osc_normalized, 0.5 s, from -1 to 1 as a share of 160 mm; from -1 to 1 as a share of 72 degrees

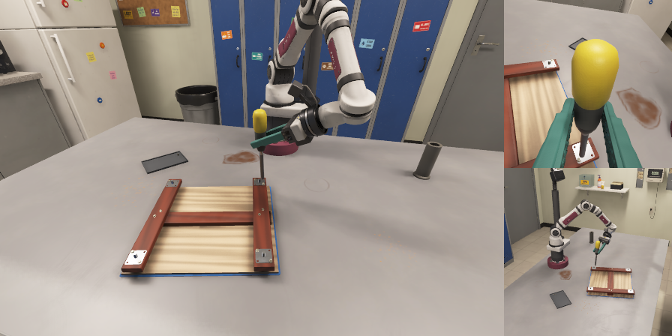R 333 12 178, -20 -85 -48, -98 18 10, 29. Camera 867 158 434, -81 -26 -52, -29 96 -2

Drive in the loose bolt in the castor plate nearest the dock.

[0.155, 0.004, -0.065, 0.022, 0.126, -0.001, 1.00]
